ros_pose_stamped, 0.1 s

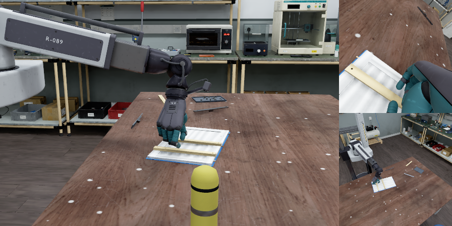R 587 45 788, 10 23 -97, -24 -94 -24, 10, tips 17 27 104, 18 68 105, 6 36 87, -8 32 78, -18 32 71. Base. Camera 653 -992 1165, -9 96 -26, 100 9 0
pose: {position: {x: 0.5870, y: 0.0449, z: 0.7881}, orientation: {x: -0.984, y: 0.125, z: -0.035, w: 0.120}}
gripper: {position: 0.0097}
thumb: {thumb_x: 0.0174, thumb_y: 0.0274, thumb_z: 0.1038}
index: {index_x: 0.0176, index_y: 0.0680, index_z: 0.1053}
middle: {middle_x: 0.0061, middle_y: 0.0362, middle_z: 0.0867}
ring: {ring_x: -0.0084, ring_y: 0.0316, ring_z: 0.0783}
little: {little_x: -0.0181, little_y: 0.0323, little_z: 0.0707}
base: {forward: 0.0000, left: 0.0000, turn_left: 0.000}

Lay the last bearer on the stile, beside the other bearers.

pose: {position: {x: 0.5579, y: 0.0535, z: 0.7982}, orientation: {x: -0.981, y: 0.148, z: -0.059, w: 0.107}}
gripper: {position: 0.0094}
thumb: {thumb_x: 0.0171, thumb_y: 0.0276, thumb_z: 0.1038}
index: {index_x: 0.0170, index_y: 0.0683, index_z: 0.1052}
middle: {middle_x: 0.0057, middle_y: 0.0367, middle_z: 0.0859}
ring: {ring_x: -0.0084, ring_y: 0.0316, ring_z: 0.0782}
little: {little_x: -0.0175, little_y: 0.0328, little_z: 0.0707}
base: {forward: -0.0001, left: 0.0000, turn_left: 0.000}
